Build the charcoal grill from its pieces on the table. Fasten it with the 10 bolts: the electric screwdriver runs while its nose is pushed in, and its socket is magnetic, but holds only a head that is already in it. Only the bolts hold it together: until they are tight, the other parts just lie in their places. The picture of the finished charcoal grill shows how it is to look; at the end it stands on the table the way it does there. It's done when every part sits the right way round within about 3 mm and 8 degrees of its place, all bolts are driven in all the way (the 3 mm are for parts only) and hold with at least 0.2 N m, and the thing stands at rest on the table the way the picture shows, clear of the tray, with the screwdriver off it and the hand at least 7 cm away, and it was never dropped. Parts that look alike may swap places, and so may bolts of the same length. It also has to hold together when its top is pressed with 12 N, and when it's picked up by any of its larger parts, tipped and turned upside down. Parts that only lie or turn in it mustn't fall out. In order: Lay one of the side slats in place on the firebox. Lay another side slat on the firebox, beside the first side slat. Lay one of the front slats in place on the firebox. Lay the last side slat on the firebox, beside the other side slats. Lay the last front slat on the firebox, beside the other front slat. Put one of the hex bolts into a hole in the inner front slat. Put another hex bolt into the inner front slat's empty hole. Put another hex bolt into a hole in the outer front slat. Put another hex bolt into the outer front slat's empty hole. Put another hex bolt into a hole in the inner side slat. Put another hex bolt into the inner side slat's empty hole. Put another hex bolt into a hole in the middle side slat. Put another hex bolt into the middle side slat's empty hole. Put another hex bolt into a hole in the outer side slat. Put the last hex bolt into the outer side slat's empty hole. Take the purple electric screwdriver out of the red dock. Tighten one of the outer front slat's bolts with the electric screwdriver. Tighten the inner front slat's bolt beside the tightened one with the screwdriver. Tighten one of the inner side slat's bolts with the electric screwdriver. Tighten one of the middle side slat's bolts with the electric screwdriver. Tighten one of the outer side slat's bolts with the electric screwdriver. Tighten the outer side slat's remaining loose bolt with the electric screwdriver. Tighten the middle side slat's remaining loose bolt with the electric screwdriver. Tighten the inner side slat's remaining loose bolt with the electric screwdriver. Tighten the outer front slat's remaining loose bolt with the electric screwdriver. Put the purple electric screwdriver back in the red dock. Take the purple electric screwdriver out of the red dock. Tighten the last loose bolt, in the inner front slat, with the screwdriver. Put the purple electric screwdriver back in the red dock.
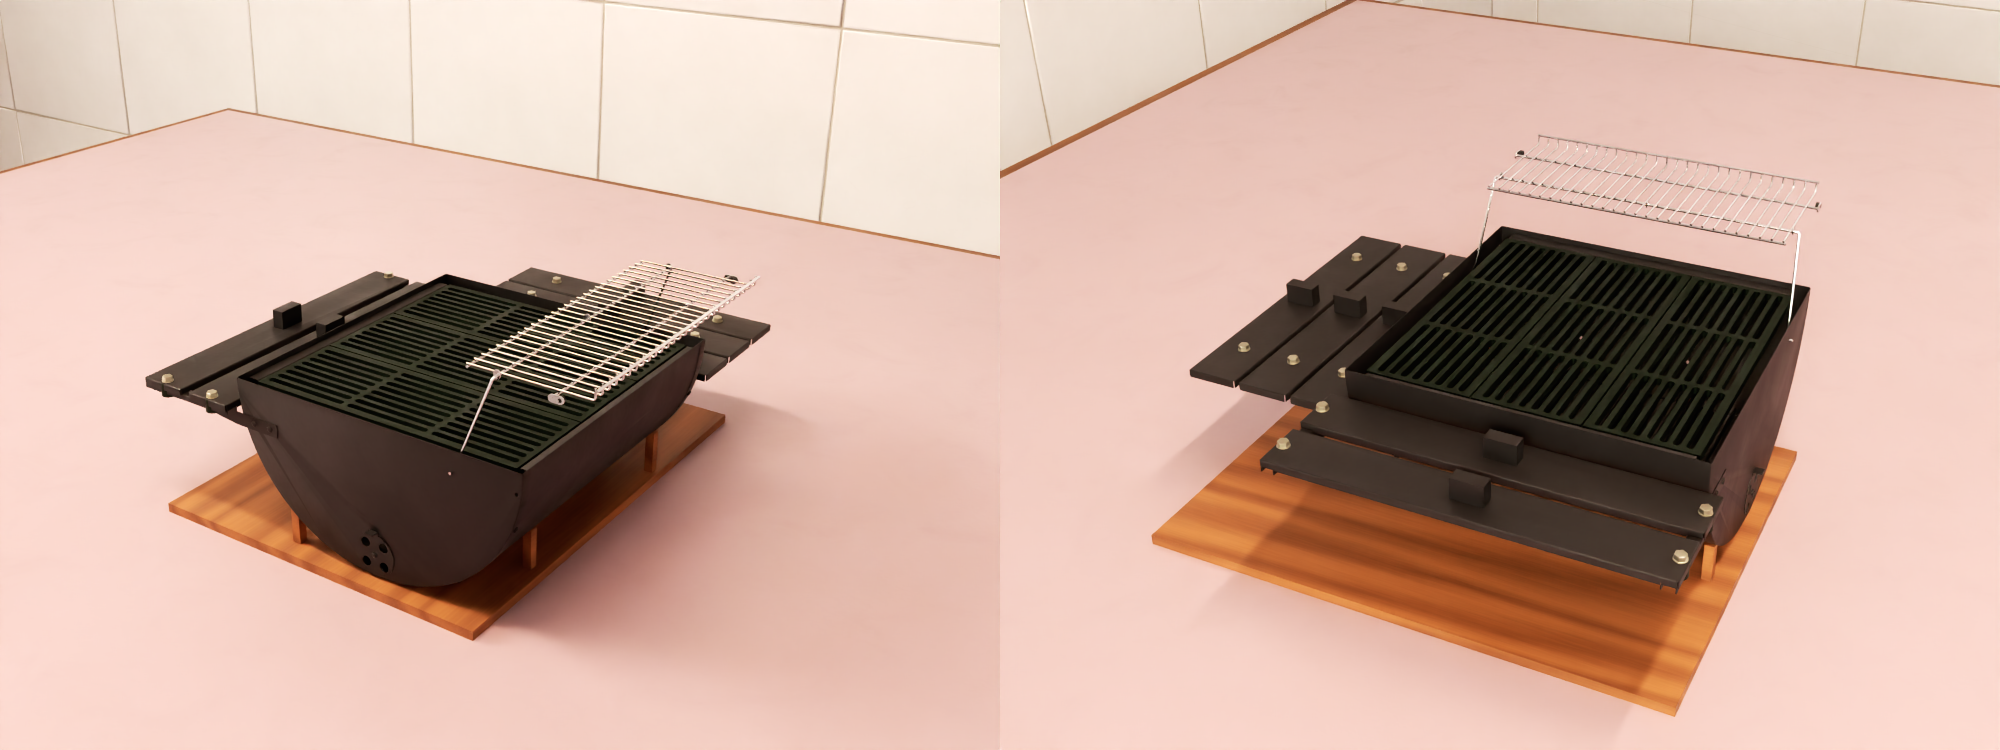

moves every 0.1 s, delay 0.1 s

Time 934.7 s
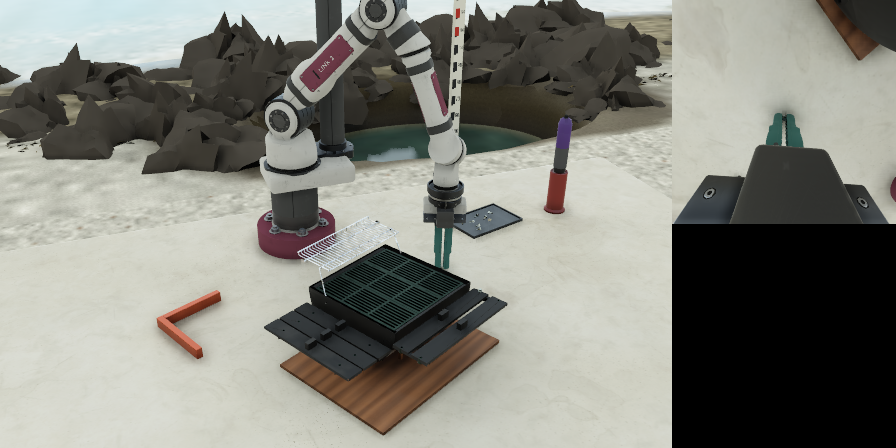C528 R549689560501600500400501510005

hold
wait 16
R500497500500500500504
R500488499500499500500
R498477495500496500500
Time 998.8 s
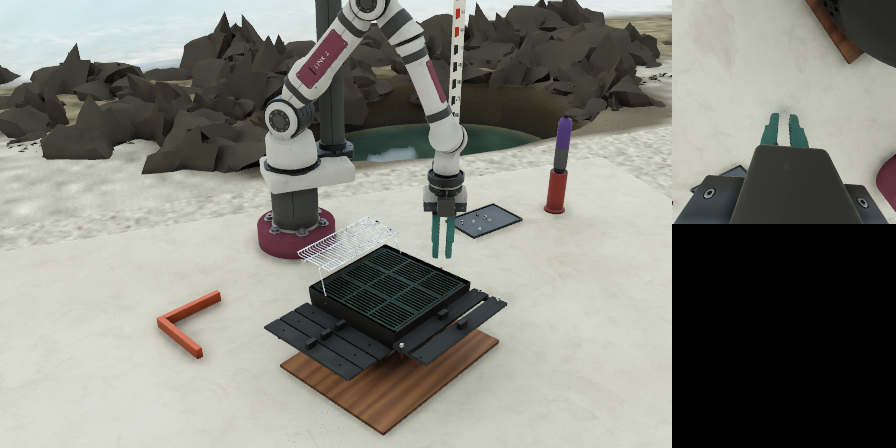C528 R549684560500600500400500506014

R500509500
R500507500
R500505500
R500503500
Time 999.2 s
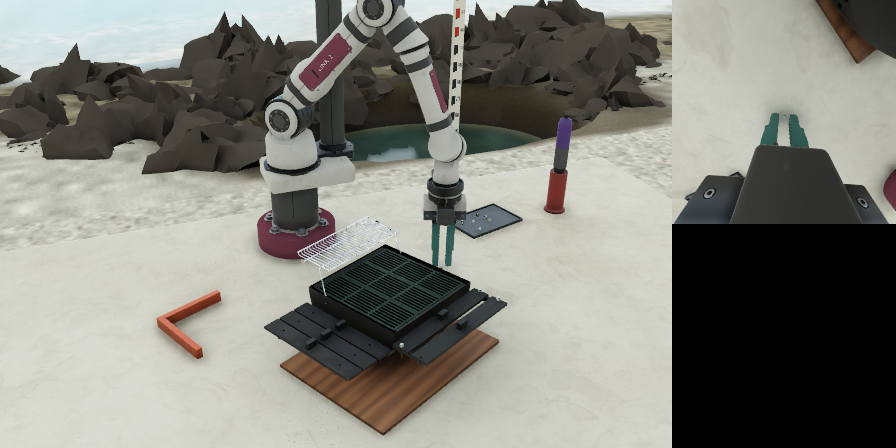C528 R549688560501600500400501506014

hold
R500501499
hold
hold
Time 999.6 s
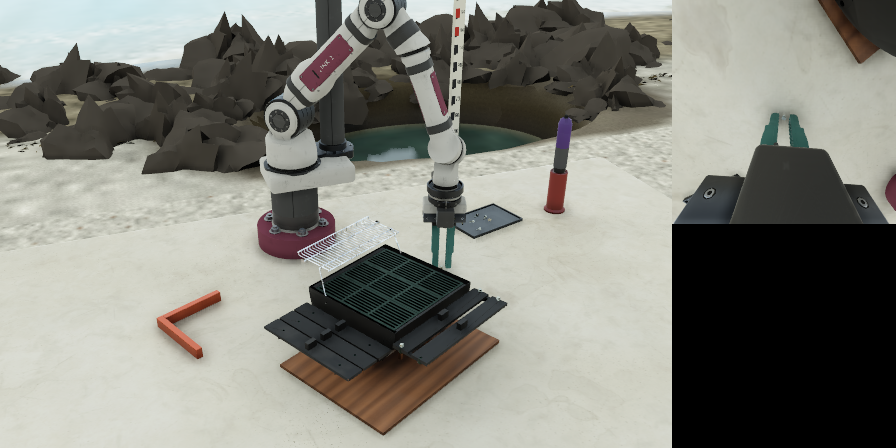C528 R549689560501600500400501506014

R500500500500500500497
hold
hold
R500500500500500500497
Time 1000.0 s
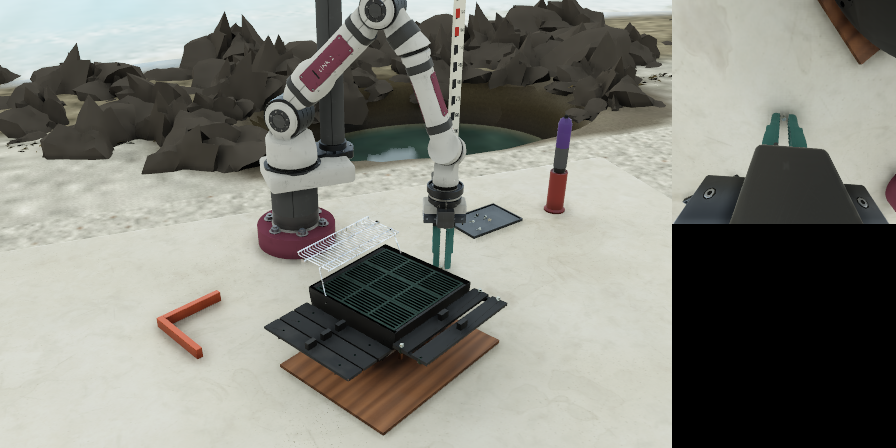C528 R549689560501600500400501506011

hold
R500500500500500500497
hold
hold
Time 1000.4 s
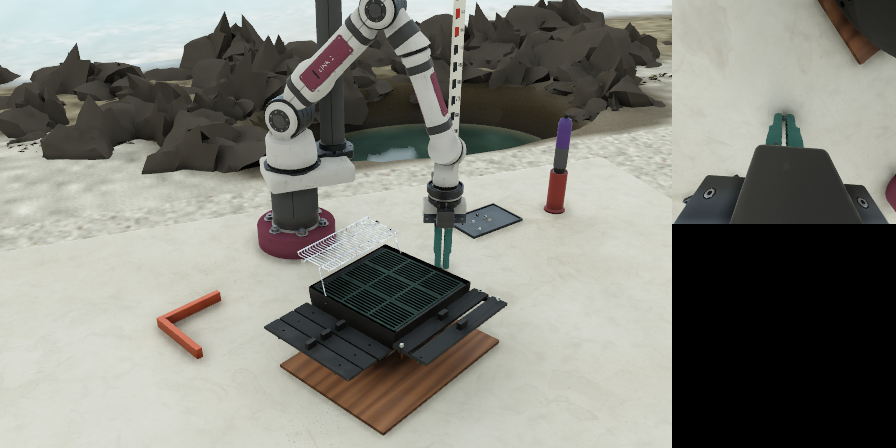C528 R549689560501600500400501506005

hold
R500501500
R500502500500500500507
hold
hold
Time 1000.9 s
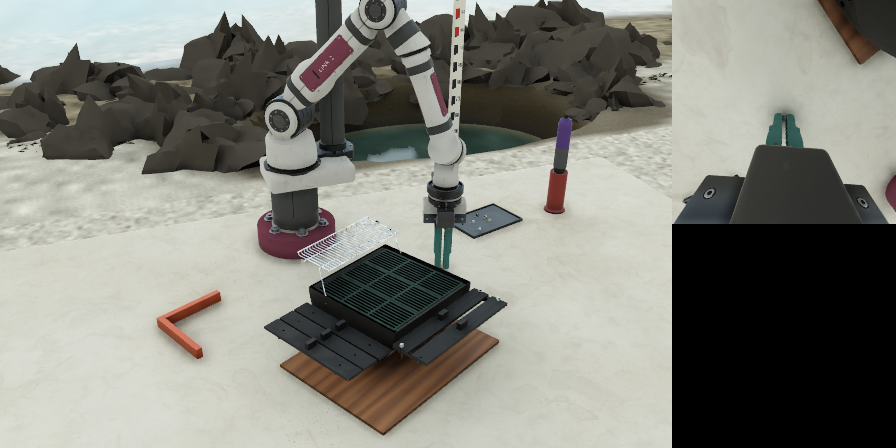C528 R549689560501600500400501506005

R499502500
hold
R500502500
hold
